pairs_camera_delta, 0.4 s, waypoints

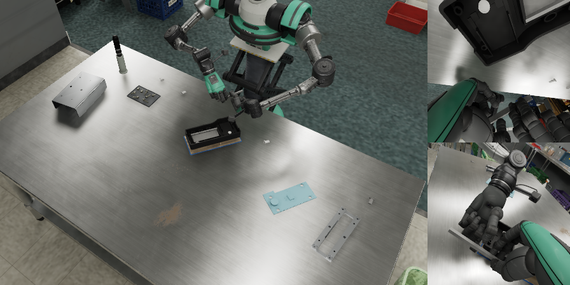R 43 -206 1729, 23 56 79, 37 71 -61, 1, tips 14 38 124, 24 54 125, 6 54 125, -10 43 56, -22 41 51. L 80 -217 1739, -48 -71 51, -15 -51 -85, 11, tips 18 -28 106, 18 -65 108, 7 -43 74, -10 -40 65, -22 -40 57. Base. Camera 1349, -1 -63 -77

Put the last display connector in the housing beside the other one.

R: position x=-1 y=+1 z=-1 grip=-1 thumb thumb_x=+0 thumb_y=+8 thumb_z=-2 index index_x=-1 index_y=-3 index_z=-1 middle middle_x=-1 middle_y=-5 middle_z=-2 ring ring_x=+0 ring_y=+0 ring_z=+0 little little_x=+0 little_y=+0 little_z=+0 | L: position x=+18 y=+29 z=-41 rotation rx=-3.7 ry=+0.5 rz=+0.5 grip=+1 thumb thumb_x=+0 thumb_y=+0 thumb_z=+0 index index_x=+0 index_y=+0 index_z=+0 middle middle_x=+0 middle_y=+0 middle_z=+1 ring ring_x=+0 ring_y=+0 ring_z=+0 little little_x=+0 little_y=+0 little_z=+2
